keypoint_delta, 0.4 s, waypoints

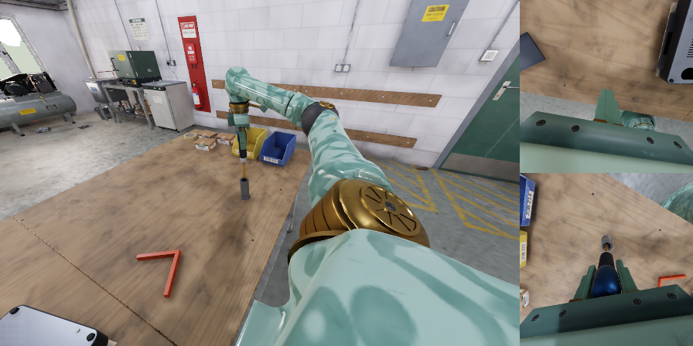R -67 289 609, 2 100 -1, 22 -1 -98, 35. L -449 340 -278, 1 100 -1, 43 0 90, 0. Base. Head -65 35. Camera 560, 0 57 82, 100 0 0

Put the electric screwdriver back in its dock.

R500570500507500466493500534 L500500500 B500500500 E500500
